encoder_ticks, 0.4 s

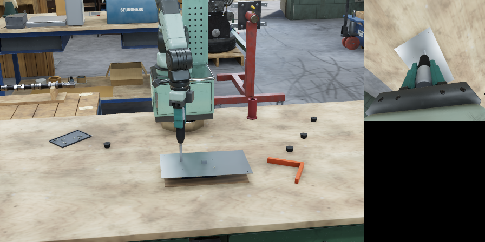R joints 16 35 18 113 -19 34 -56, 443 -51 191, 1 0 -100, -94 35 -1, 31. Camera 2013 -197 838, -92 9 -38, 10 99 -2
2235,2443,2249,3337,1836,2438,1408,31

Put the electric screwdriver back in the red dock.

2244,2359,2296,3361,1865,2498,1377,21
